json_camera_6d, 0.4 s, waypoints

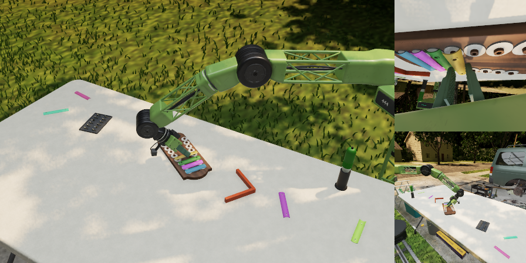R -41 97 1729, 64 53 56, -48 -29 83, 23. Base. Camera 1123, 1 -81 -59
{"arm": {"position": [-0.041, 0.097, 1.729], "rotation": [-0.599, 0.798, -0.065, -0.478, -0.292, 0.828], "gripper": 0.023}, "base": [0.000, 0.000, 0.000]}

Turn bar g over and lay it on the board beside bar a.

{"arm": {"position": [-0.041, 0.099, 1.731], "rotation": [-0.601, 0.797, -0.059, -0.479, -0.300, 0.825], "gripper": 0.016}, "base": [0.000, 0.000, 0.000]}
